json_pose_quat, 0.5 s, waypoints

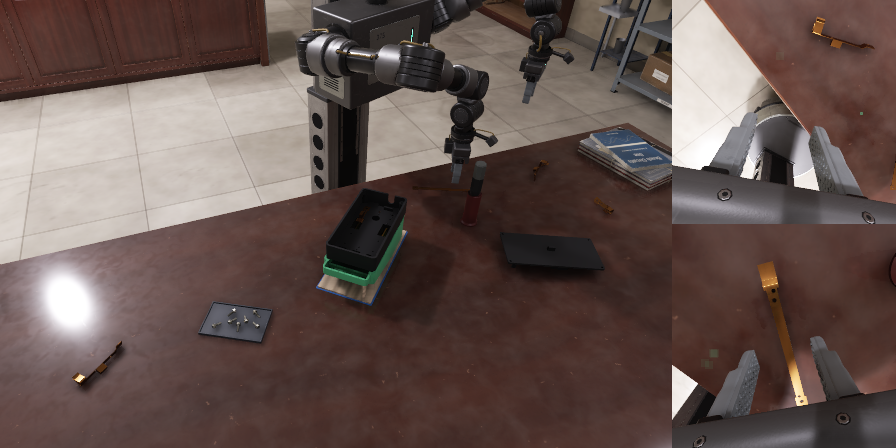R 451 -35 64, -1 -1 -100, 66 -75 0, 50. L 449 301 211, 0 0 -100, 34 -94 0, 50. Base. Camera 1166 -1140 922, -58 51 -64, 66 75 0
{"right": {"position": [0.451, -0.035, 0.064], "rotation": [0.002, 0.936, 0.351, -0.003], "gripper": 0.050}, "left": {"position": [0.449, 0.301, 0.211], "rotation": [0.001, 0.985, 0.175, -0.002], "gripper": 0.050}, "base": [0.000, 0.000, 0.000]}

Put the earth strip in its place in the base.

{"right": {"position": [0.453, -0.033, 0.051], "rotation": [0.000, 0.937, 0.350, -0.001]}, "left": {"position": [0.449, 0.300, 0.211]}}
